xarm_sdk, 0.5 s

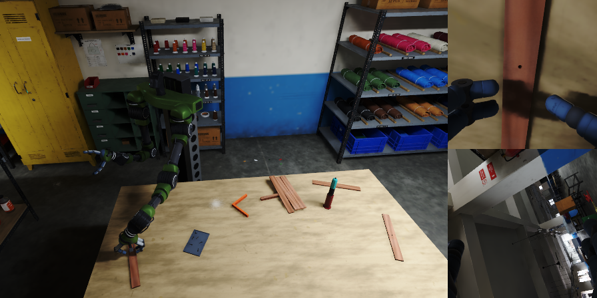R 577 -131 991, 98 12 17, 10 43 -90, 126, tips 0 -75 146, 12 74 147, -12 74 147. L 778 464 791, 8 -6 -100, 83 -55 10, 45, tips 0 31 129, 12 -31 130, -12 -31 130. Base. Camera 1146 1342 2000, -66 -49 -57, -58 81 -1
right.set_servo_cartesian([576.7, -130.5, 991.5, -79.4, 24.1, -78.4])
right.set_gripper_position(850)
right.move_thumb(0.0, -74.9, 145.6)
right.move_index(11.5, 73.7, 146.7)
right.move_middle(-11.5, 73.7, 146.7)
left.set_servo_cartesian([778.4, 464.3, 790.9, 174.3, 0.4, 56.5])
left.set_gripper_position(303)
left.move_thumb(0.0, 31.4, 129.1)
left.move_index(11.5, -30.6, 130.4)
left.move_middle(-11.5, -30.5, 130.4)
base.move(0.0, 0.0, 0.0)

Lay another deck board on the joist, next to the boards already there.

right.set_servo_cartesian([576.7, -130.5, 991.4, -79.4, 24.1, -78.4])
right.move_thumb(0.0, -74.8, 145.6)
right.move_index(11.5, 73.6, 146.8)
right.move_middle(-11.5, 73.6, 146.7)
left.set_servo_cartesian([771.9, 461.2, 755.9, 174.1, 0.2, 56.8])
left.set_gripper_position(305)
left.move_thumb(0.0, 31.0, 129.1)
left.move_index(11.5, -30.3, 130.4)
left.move_middle(-11.5, -30.4, 130.4)
base.move(0.1, -0.1, 0.0)
